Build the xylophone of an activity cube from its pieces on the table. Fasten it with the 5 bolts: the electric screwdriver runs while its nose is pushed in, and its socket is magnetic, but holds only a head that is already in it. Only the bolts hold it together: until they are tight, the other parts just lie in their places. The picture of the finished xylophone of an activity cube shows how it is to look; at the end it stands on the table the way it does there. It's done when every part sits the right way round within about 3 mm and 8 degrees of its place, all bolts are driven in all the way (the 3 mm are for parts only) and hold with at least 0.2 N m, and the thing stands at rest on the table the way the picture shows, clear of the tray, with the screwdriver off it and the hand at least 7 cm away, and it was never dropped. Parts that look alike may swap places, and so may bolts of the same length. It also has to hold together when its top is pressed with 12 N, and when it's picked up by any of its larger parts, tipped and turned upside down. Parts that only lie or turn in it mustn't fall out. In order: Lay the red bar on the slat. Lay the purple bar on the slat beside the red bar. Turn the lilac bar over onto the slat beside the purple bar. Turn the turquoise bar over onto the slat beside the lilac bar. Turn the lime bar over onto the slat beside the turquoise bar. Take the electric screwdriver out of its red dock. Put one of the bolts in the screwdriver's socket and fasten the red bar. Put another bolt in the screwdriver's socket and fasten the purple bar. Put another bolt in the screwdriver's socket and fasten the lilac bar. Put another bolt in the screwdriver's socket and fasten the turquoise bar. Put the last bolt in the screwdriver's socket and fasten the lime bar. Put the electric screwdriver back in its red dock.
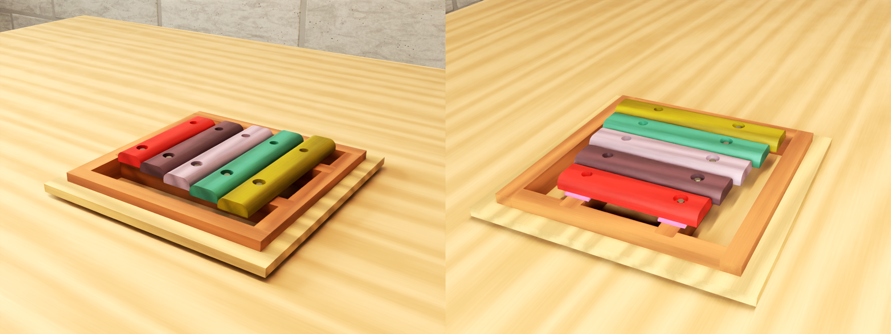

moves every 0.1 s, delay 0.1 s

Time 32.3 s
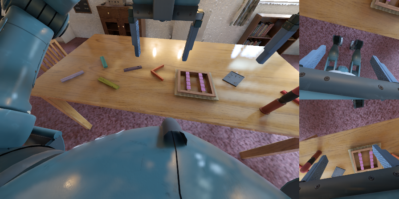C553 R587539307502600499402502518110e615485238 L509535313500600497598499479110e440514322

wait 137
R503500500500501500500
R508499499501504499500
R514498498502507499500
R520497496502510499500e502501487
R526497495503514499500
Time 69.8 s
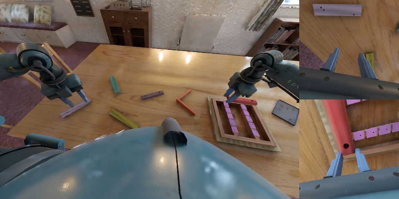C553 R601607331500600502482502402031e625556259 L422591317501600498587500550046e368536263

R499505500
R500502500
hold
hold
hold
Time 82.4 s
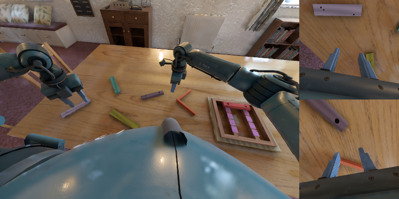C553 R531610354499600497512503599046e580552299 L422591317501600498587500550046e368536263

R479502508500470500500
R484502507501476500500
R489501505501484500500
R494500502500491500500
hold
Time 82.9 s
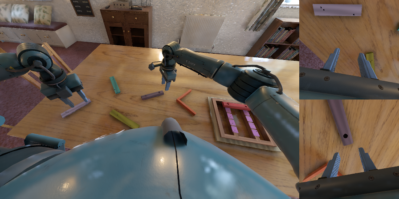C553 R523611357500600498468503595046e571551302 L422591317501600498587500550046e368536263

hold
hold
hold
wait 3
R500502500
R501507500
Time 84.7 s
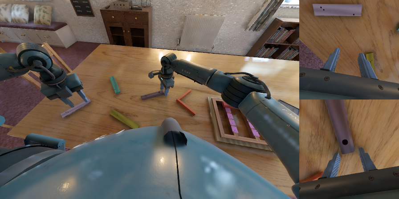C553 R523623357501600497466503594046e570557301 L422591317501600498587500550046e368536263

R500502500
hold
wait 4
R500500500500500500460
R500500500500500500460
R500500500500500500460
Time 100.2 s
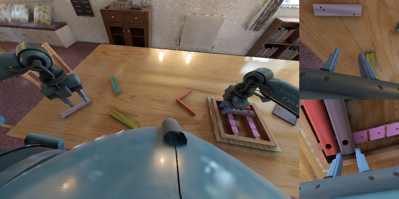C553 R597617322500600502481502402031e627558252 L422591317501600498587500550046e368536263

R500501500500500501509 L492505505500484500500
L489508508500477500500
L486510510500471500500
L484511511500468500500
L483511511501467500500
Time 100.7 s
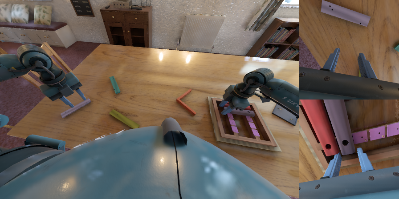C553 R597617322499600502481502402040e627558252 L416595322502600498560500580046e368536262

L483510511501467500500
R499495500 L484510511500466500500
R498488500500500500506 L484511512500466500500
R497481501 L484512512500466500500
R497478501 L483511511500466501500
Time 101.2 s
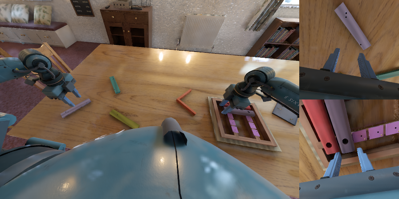C553 R597614322499600502481502402044e627557252 L406601328503600500501500600046e368536263

R497479498500499500500 L484510511501467501500
R499483494500498500500 L484510510501468500500
R502484482500493499500 L486509509500471500500
R505485470500489499500 L488508508500475500500
R507486460500485500500 L491506506501482500500
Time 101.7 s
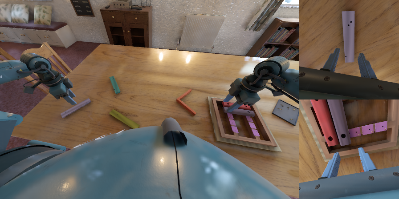C553 R596603317500600502489502401046e630552246 L397607333502600502445500584046e368536265

R508487456500484500500 L494503504501489500500
R509488454500483500500 L497502502500494500500
R509489456499483500500
R509489460499485500500
R507490466499487500500
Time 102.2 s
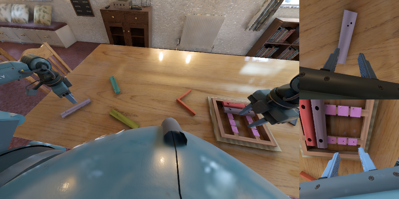C553 R601597293500600502519502402046e634539222 L395608334502600502433500574046e368537265

R505493475500491500500
R503496483500494500500
R501498491
R500499497
hold
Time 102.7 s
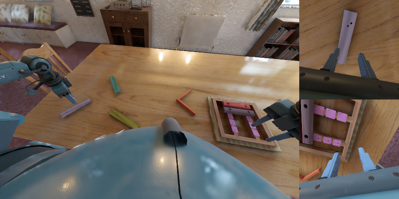C553 R602594283500600502531502405046e633532213 L395608334502600503433500574046e368537265

hold
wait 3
L501502499
L503507498
L504513496
L506518495
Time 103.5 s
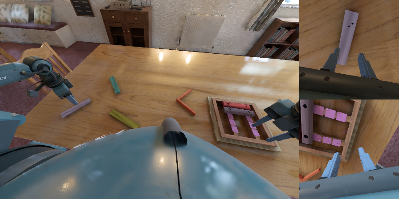C553 R602594283500600502531502405046e633532213 L396611333502600502433500574046e368537265

L506519495500499500500
L504516496
L503512497
L501509499
L500508500
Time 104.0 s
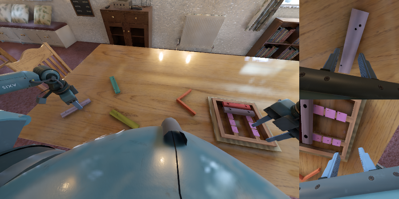C553 R602594283500600502531502405046e633532213 L398619331502600502433500574046e369538267

L500506500
L500504500
L500502500
L500502500
hold
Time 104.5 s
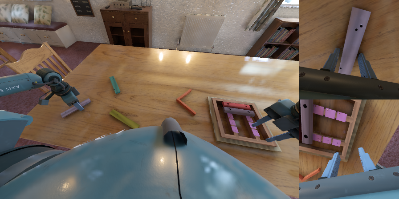C553 R602594283500600502531502405046e633532213 L398621332502600502433500574046e369538268

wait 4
L500500500500500500460
L500500500500500500460
L500500500500500500460
L500500500500500500466
hold
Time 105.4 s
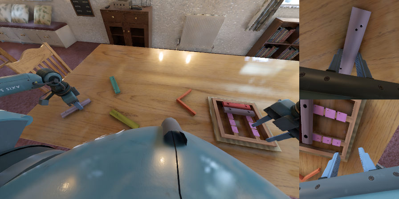C553 R602594283500600502531502405046e633532213 L398621332502600502433500574031e369538268

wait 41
R499500501500498501500 L500497500
R494500503501494503500 L500491500
R487500506502488506500 L501481500
R479500510503481511500 L502470500500499499500
R473501514506475515500 L510464500499495497500
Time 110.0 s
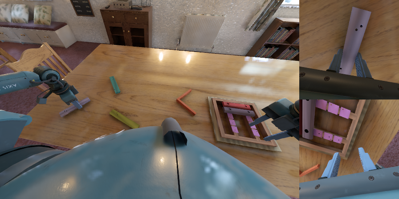C553 R598594285493600504543506410046e633534215 L398615331502600502432500574031e368537265

R469501515508471516500 L528468499497485490500
R466500516511470516500 L544475497494477484500
R466499517513471517500 L553481496491474482500
R466499516515471517500 L557483496489472481500
R467499516517472515500 L557484497488472481500
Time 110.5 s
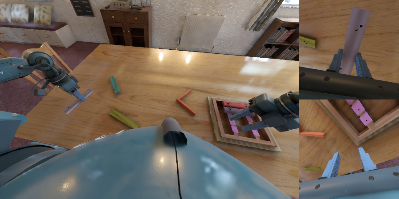C553 R580593293459591509576539447046e634538221 L418601330526597498414524545031e369537268

R466499517519472515500 L557484497486473481500
R466498517521474515500 L557484497483474481500
R467498517523476515500 L556483498481475482500
R467498516525477515500 L557481497479476482500
R468497516526478514500 L557481496478478482500e507502517
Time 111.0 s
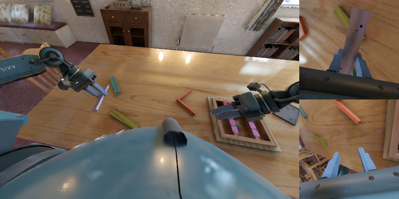C553 R561592302431571513572569508046e634546228 L449592327559580491420558488031e372539276

R468496516527480514500 L555482496476479483500
R468497516529482514500 L555482497474480484500
R469498516530484513500 L554483497473483484500
R469497516531485513500 L554482497473485484500e513508524
R469497517532487513500e487535516 L554482497471486484500
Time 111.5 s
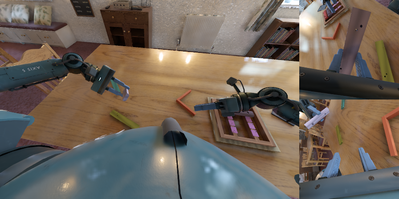C553 R543590310411542515542564565046e630561237 L479583324584552485453559434031e378543288

R469496516533490513500 L553481498470488484500
R470495516533492512500 L552481498469491484500
R471497515532494512500 L550482498470493485500
R475497514529497511500 L545483499473495487500
R480498510524498508500 L535486500478497489500
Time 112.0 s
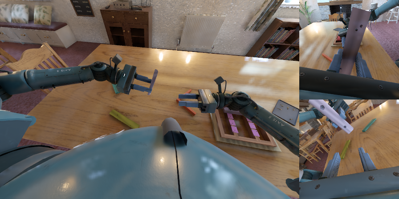C553 R527588318402511516518520596046e618581244 L507572322597517482478521405031e390552301

R486498507517499506500 L525491499485498492500
R492499504510500504500 L514495500492499496500
R496500502 L507498500496500498500
hold
hold
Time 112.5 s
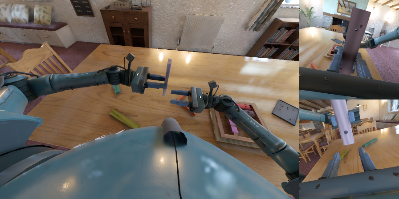C553 R522587321401499516516499599046e612587245 L517568322598503482482502402031e395557304

hold
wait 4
R495498501
R490497503
R487496504
R487497504
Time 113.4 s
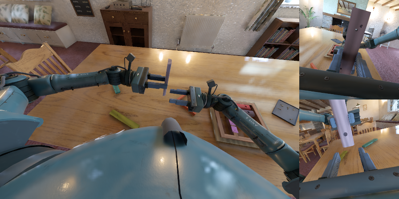C553 R519586322401499516516500599046e611588247 L517568322598503482482502402031e395557304

R489497503
R491499502
R493500501
R495500501
R497500500
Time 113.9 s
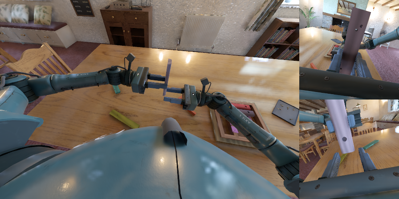C553 R514585324401499516516500599046e609589250 L517568322598503482482502402031e395557304

R498500500
hold
hold
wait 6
R500500500500500500460
R500500500500500500460
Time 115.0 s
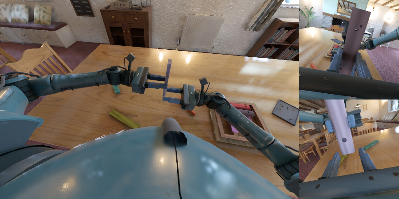C553 R513585324401499516516500599046e609589250 L517568322598503482482502402031e395557304

R500500500500500500460
R500500500500500500465
R500500500
hold
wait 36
L500499500500500500515
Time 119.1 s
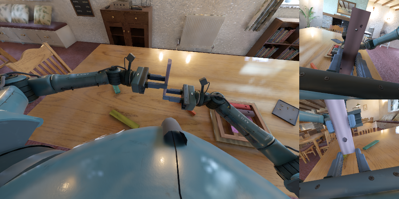C553 R513585323401499516516500599031e609589250 L517568322598503482482503402031e395557304

hold
hold
hold
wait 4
L498500500
L492500501
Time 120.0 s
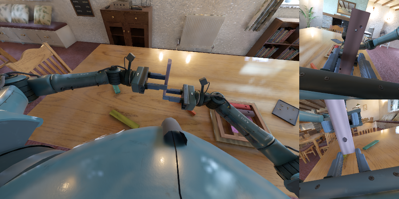C553 R513585324401499516516500599031e609589250 L517567322598503482482503402046e395557304

R502500500 L482500503
R508500498 L469500506
R517501497500500498500 L460502506501500502500
R530504495499500493500 L454507503505500509500
R540507493498500488500 L450511498509501516500
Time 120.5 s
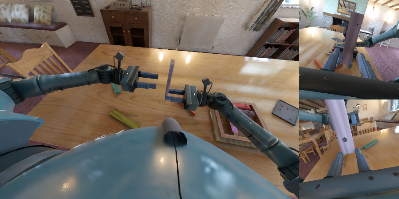C553 R518586323401502516516499599031e613585247 L502568325598506482482504402046e384551295

R547510492497500483500 L449515495511502522500
R551511492496500480500 L448518493513503527500
R553512492496500479500 L447519493515504530500
R553512492496499479500 L446519492515505530500
R554513492496499478500 L444518492514506531500
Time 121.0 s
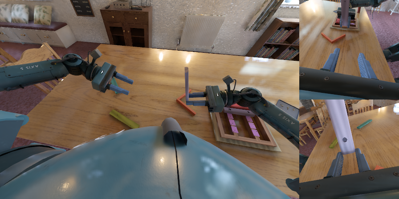C553 R545592318408536515516500599031e627567239 L474577322584552485472517405046e373538279

R553513492496500478500 L444518492513507531500
R553512492496500479500 L444518493512508531500
R555511492496500478500 L443517494512509532500
R555511492495500478500 L443516494511509532500
R555510491496500479500 L444514494509509531500
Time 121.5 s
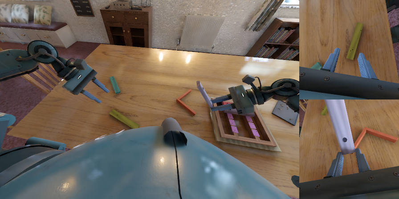C553 R575599313430570511516501599031e632554234 L444586318540591494450516415046e369536267

R555509491496500479500 L450511494507509528500
R554509491496500478500 L460508496505507522500
R555510491496500478500 L472506498503505516500
R555510490496500479500 L483503498502503510500
R556509491496500479500 L492501499501502505500
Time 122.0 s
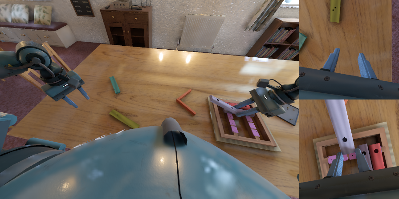C553 R606605308463593505517502599031e633548230 L422591315500600501436501423046e368535263

R553507492496500480500
R547506493497500482500
R538505494498500485500
R527503496498500489500
R516502498499500493500
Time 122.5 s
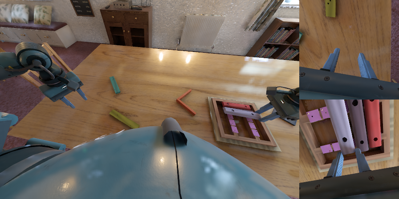C553 R632609304495600499518502598031e634547229 L420591315498600502435500424046e368535263

R507501499
hold
hold
hold
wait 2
R500501501
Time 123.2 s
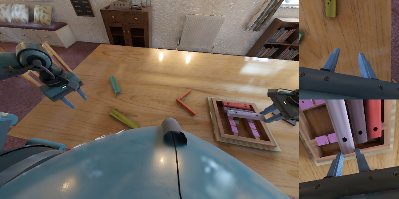C553 R635609303499600498518502598031e634547229 L421591315498600502435500424046e368535263

R501506501
R501510500
R501511499
R500510500
R500508501
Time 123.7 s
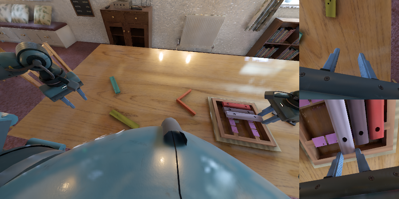C553 R635613303499600498518502598031e633548230 L421591315498600502435500424046e368535263

R500506500
R500505500
R500504500
R500503500
hold
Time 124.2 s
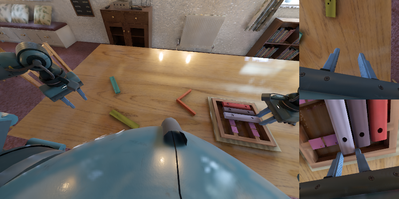C553 R635616303499600498518502598031e633549230 L421591315498600502435500424046e368535263

R499501500
R499501500
hold
R500501501
hold
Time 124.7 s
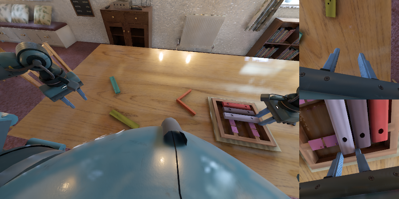C553 R635617304499600498518502598031e633549230 L421591315498600502435500424046e368535263

R500501500
hold
hold
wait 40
L501501502
R500501500 L502502507500501500500
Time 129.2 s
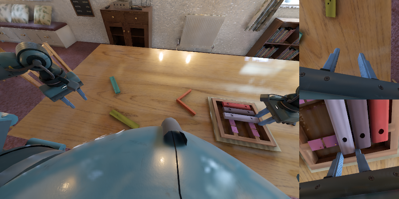C553 R635617303499600498518502598031e633549230 L421591315498600502435500424046e368535263

R500501500499500500515 L504505516500503500500
R500501500499500500509 L507508528500506500500
L510511538500507500500
L511512544500508500500
L511512547500509500500e518502540
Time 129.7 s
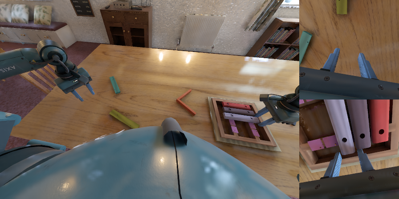C553 R635617303499600497518503598040e633550231 L425596331498600502428500431046e373538279

L511513549501510500500
R501499500 L512513549501509500500e523503538
R501493499 L512513549501509500500
R503484500501500500506 L512511550501509500500
R503479499 L511512548501509500500
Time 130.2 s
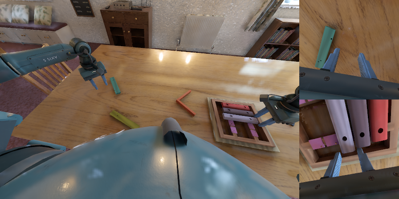C553 R636615303499600498518502598042e633549230 L431604358499600502417500445046e387542300

R502479498 L511512547501509500500
R499481497 L510511542501508500500e532503528
R493483494 L508508534501507500500
R481484486 L506504524501505500500
R470484480 L504502514
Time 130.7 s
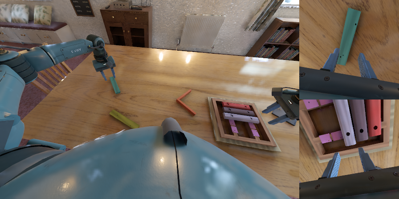C553 R632604300499600498518502598046e634543226 L436608378499600502410500457046e402543313

R463486476 L502501506
R461488475
R461489474
R462489475
R466490478e498493489
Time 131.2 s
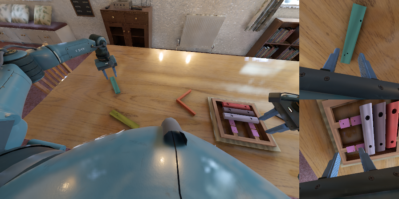C553 R612597287500600498518502598046e634534216 L436609380499600502410500457046e404544314

R473492483
R481495488
R489496493
R495499497
hold
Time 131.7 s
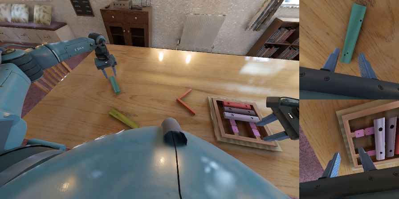C553 R603593281499600498518502598046e633531213 L436607380499600503410500457046e404543314

hold
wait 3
L500501500
L501506499
L502512497
L502517496500501500500
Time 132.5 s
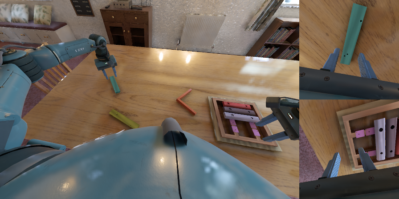C553 R603593281499600498518502598046e633531213 L437610379499600502410500457046e404544314

L502518496
L502517496
L502513498
L501510499
L500508500
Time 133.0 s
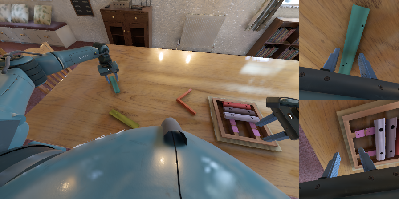C553 R603593281499600498518502598046e633531213 L438618378499600502409500458046e404547314

L500506500
L500504500
L500503500
L500503500
hold
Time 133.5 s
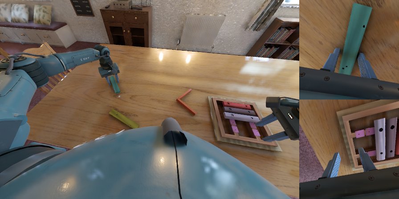C553 R603593281499600498518502598046e633531213 L438620378499600502409500458046e405549314

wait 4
L500500500500500500460
L500500500500500500460
L500500500500500500460
L500500500500500500467
hold
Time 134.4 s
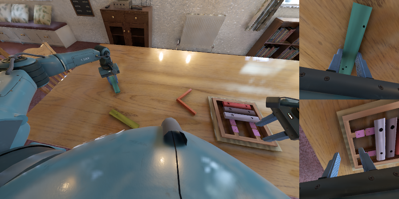C553 R603593281499600498518502598046e633531213 L438620378499600502409500458031e405549314

hold
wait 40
R497499501500503501500 L500496500
R493497503500507503500 L500489500
R488494506500514507500 L501477499e495487499
R481491510500521511500 L502467498500502499500
